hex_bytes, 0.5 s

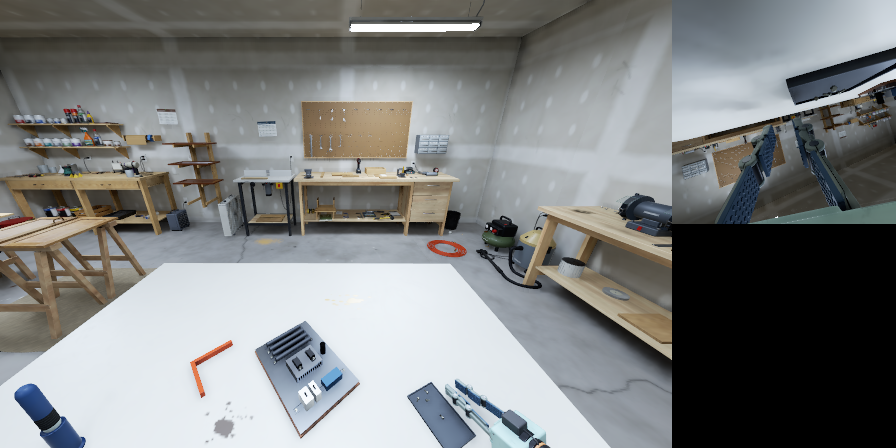R 345 675 413, -37 31 88, -92 0 -39, 28. Base. Camera 721, 0 37 93, 100 0 0

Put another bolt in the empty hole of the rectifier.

800800800800800800CB7639988800
